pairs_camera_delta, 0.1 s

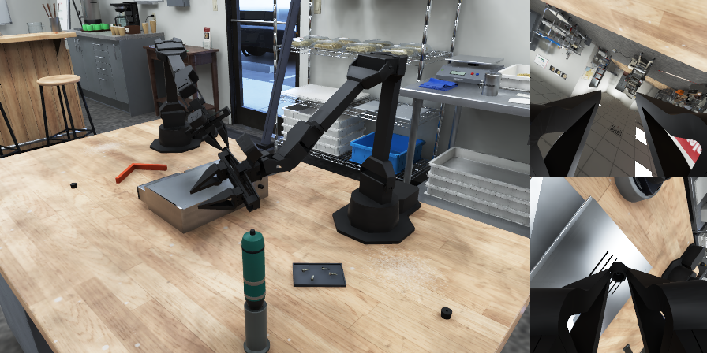R -128 -92 1276, 51 82 25, 86 -48 -19, 18. L -136 42 846, -88 38 -28, 48 70 -54, 40. Camera 587, -2 -91 -41

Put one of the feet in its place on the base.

R: position x=+3 y=+3 z=+27 rotation rx=-4.6 ry=-12.5 rz=+4.0 grip=-3 | L: position x=+24 y=+28 z=-26 rotation rx=+0.3 ry=-2.7 rz=-6.4
